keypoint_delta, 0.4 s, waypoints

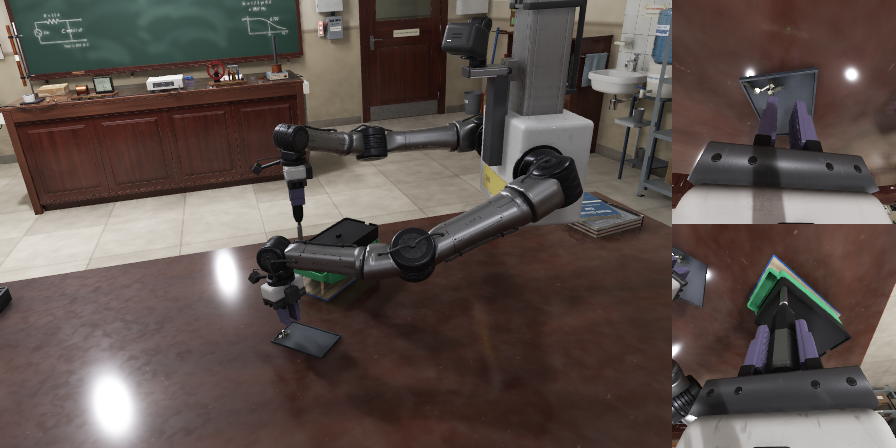R -139 510 1331, 0 100 -1, -20 1 98, 29. L -159 726 1072, 11 99 -7, 75 -4 66, 18. Base. Camera 779, -2 41 91, 100 6 0

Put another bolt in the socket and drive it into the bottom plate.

R501487499495500531506499474 L496500496501500513513500491 B500500500
